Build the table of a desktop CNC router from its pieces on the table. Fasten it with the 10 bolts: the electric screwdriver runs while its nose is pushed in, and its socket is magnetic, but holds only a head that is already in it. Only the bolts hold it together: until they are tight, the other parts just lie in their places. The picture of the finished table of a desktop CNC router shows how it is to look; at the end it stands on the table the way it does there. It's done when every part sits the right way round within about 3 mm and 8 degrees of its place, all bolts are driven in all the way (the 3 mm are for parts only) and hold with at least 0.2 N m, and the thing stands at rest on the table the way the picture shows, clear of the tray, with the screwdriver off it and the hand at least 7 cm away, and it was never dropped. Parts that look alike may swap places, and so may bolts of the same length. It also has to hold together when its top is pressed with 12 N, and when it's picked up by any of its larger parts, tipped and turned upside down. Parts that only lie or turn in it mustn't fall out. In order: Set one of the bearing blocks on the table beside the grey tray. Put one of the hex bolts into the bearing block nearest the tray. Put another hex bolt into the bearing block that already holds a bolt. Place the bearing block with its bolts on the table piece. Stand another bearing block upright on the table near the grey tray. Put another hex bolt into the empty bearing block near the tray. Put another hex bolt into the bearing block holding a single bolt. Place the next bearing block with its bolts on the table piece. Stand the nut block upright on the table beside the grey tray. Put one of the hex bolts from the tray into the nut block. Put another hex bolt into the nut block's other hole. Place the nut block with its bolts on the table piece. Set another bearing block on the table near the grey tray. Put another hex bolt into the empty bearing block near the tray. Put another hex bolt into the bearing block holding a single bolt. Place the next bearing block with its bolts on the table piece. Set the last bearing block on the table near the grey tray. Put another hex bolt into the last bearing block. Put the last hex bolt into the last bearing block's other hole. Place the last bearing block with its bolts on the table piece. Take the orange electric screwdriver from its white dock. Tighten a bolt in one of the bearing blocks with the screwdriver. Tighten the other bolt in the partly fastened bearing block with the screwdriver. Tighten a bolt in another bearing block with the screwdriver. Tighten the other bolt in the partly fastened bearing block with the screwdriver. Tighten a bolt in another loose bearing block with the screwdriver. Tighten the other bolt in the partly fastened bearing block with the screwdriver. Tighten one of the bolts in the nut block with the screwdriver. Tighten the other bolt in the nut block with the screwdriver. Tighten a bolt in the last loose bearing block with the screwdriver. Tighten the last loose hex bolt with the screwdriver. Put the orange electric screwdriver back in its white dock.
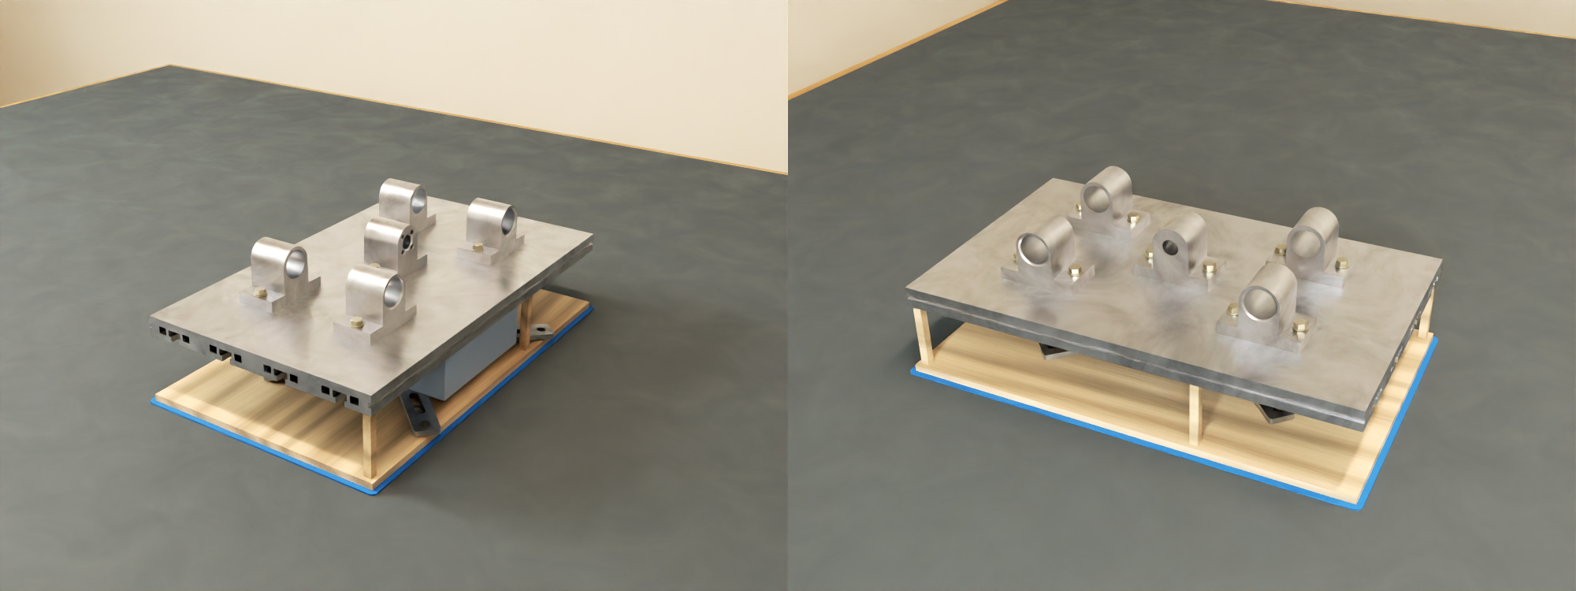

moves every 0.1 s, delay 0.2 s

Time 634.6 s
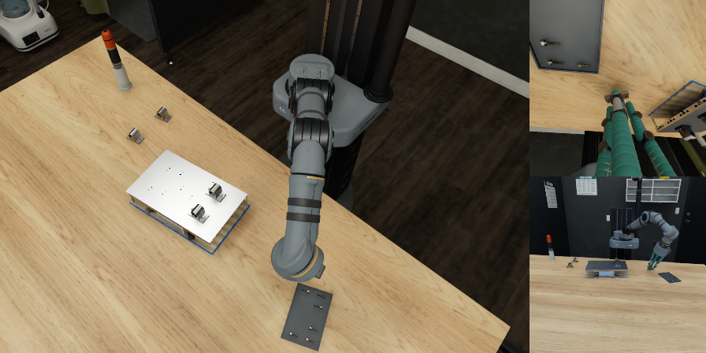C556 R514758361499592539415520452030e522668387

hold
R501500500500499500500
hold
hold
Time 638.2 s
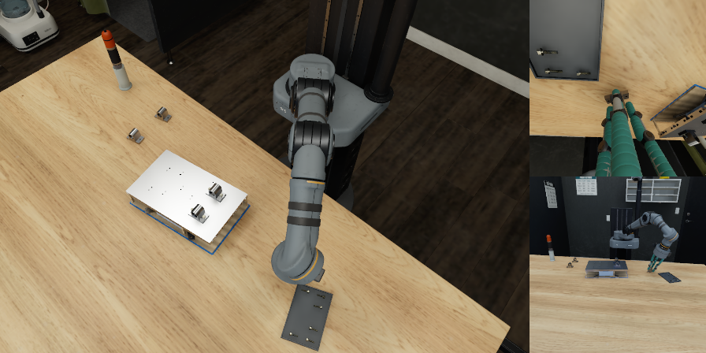C556 R514760360498592538414518452030e523670386

R499503496
R499503496
hold
R499500500
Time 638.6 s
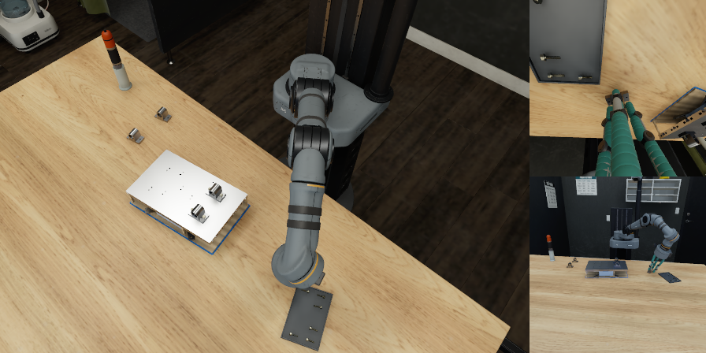C556 R514761359498592538414518452030e522672385

hold
hold
R500500500
hold
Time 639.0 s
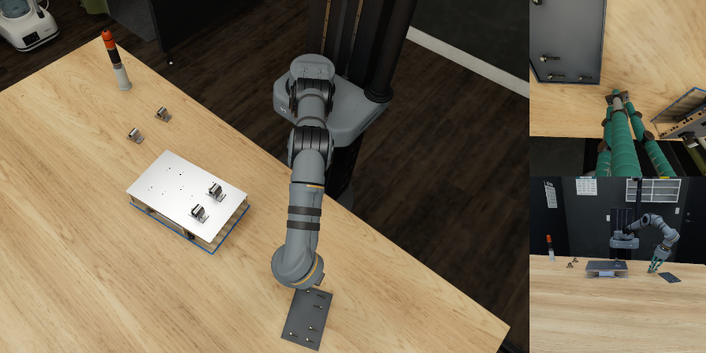C556 R514761358498592538414518452030e522672385

hold
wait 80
R500500500500500500505
R500501500
R500501500500500500513
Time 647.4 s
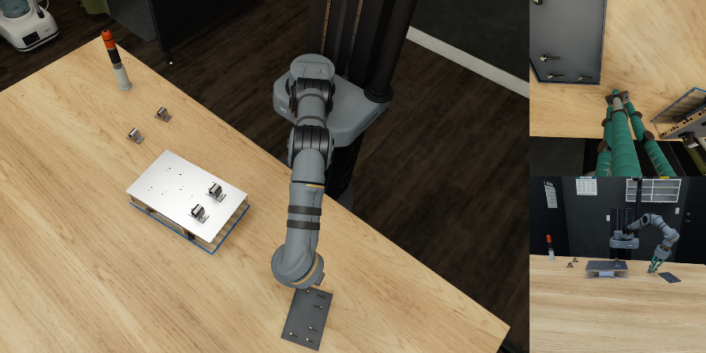C556 R514761358498593538414518452032e522672385

R500500500
hold
hold
hold
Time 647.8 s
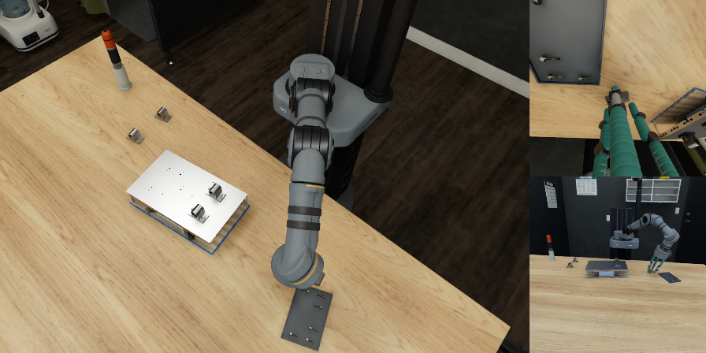C556 R514761358498593538414518452045e522672385

R500499500
R500497499
R500492497
R501486495
R503485488497495495500
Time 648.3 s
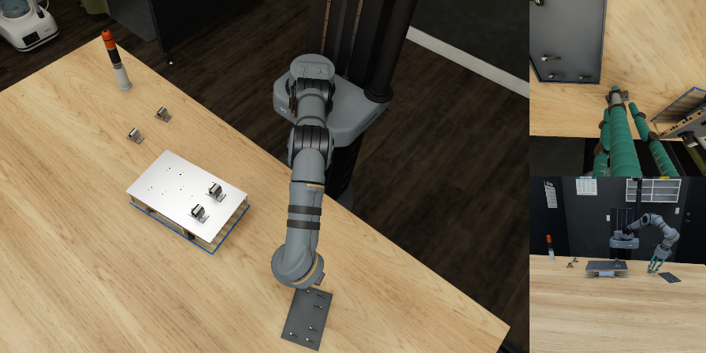C556 R514759358498593538414518452045e522672385

R507488477492487487500
R509494472488481482500
R508500472485479481472
R508502473483478481500
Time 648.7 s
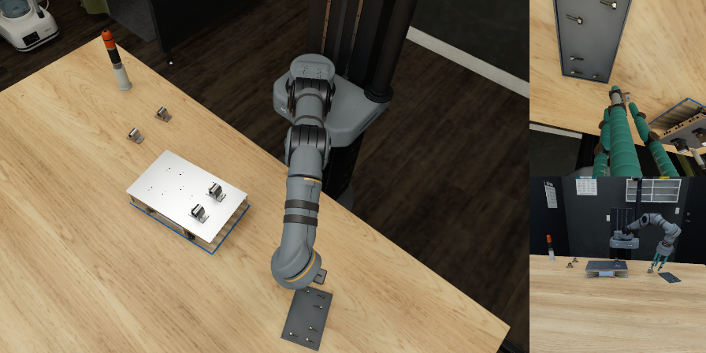C556 R516754349508596528427524436045e519672386

R508502476482478482500
R507502477481479483500
R508501477479479484500
R508502476477479486500
